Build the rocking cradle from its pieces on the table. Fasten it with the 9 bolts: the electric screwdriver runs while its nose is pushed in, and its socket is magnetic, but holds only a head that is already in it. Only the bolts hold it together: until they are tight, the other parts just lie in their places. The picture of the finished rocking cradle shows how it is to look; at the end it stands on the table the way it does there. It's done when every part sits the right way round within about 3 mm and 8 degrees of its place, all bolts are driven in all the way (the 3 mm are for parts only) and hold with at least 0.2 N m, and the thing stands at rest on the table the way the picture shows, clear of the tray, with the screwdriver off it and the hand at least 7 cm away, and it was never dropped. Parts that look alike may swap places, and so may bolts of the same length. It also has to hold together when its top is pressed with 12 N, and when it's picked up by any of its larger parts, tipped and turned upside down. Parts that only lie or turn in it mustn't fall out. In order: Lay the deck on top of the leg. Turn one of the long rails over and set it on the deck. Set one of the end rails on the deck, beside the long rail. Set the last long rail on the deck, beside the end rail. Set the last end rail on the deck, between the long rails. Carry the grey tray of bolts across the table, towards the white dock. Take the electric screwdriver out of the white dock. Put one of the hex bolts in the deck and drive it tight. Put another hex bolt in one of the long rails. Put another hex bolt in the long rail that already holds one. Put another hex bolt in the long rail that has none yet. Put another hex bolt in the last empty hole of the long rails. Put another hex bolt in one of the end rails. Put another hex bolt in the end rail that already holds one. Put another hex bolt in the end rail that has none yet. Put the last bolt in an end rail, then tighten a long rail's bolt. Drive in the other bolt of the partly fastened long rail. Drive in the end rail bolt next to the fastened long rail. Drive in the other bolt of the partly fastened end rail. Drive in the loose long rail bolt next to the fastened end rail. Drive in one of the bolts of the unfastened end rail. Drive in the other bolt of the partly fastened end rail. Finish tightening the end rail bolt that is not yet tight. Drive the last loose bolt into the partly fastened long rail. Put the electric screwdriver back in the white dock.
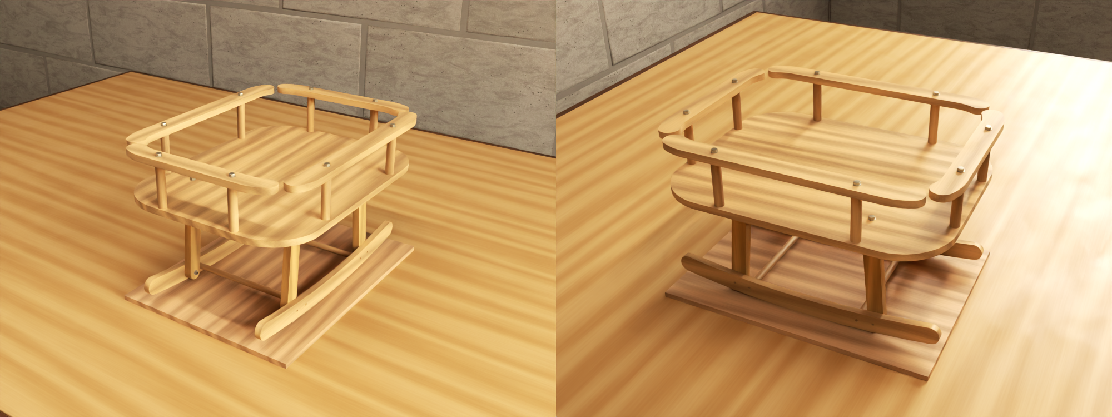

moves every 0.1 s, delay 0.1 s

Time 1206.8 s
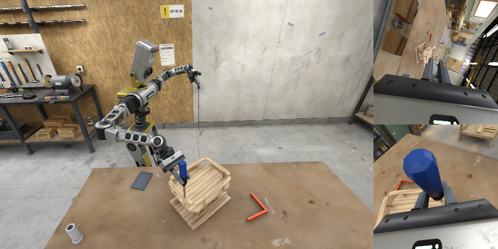C531 R497655389557560444430500429032e396614436 L523614603537542417517409462013e448614690

hold
hold
hold
hold
hold
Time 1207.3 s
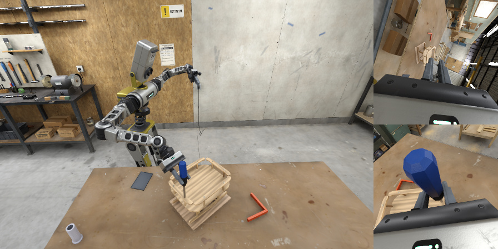C531 R497655389557560444430500429032e396614436 L523614603537542417517409462013e448614690

hold
hold
hold
hold
hold
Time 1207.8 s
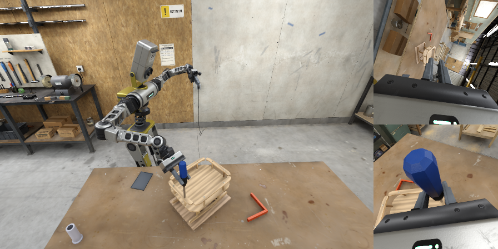C531 R497656389557560444430500429032e396614436 L523614603537542417517409462013e448614690

hold
hold
hold
hold
hold
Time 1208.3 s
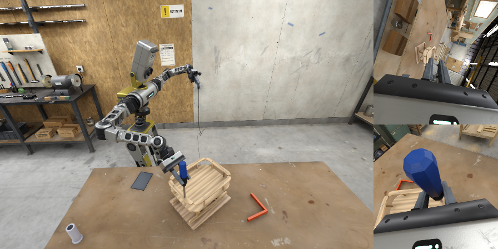C531 R497656389557560444430500429032e396614436 L523614603537542417517409462013e448614690

hold
hold
hold
hold
hold
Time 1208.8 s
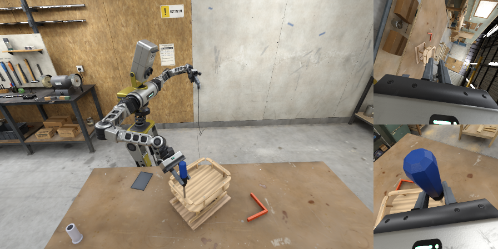C531 R497656389557560444430500429032e396614436 L523614603537542417517409462013e448614690

hold
hold
hold
hold
hold
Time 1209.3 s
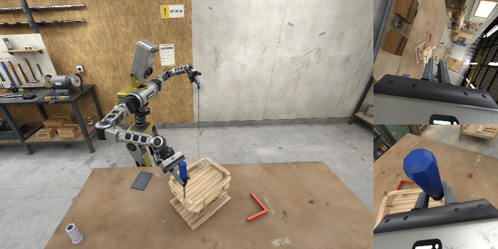C531 R497656389557560444430500429032e396614436 L523614603537542417517409462013e448614690

hold
hold
hold
hold
hold
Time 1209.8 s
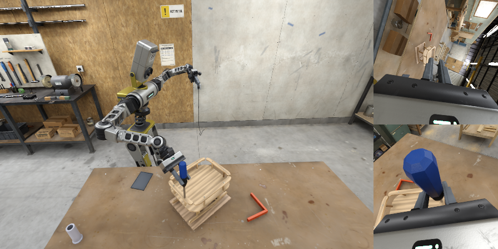C531 R497656389557560444430500429032e396614436 L523614603537542417517409462013e448614690

hold
hold
hold
hold
hold
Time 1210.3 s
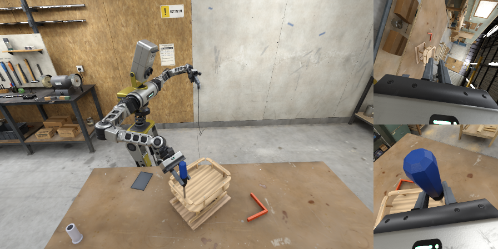C531 R497656389557560444430500429032e396614436 L523614603537542417517409462013e448614690

hold
hold
hold
hold
R500503500500498500500
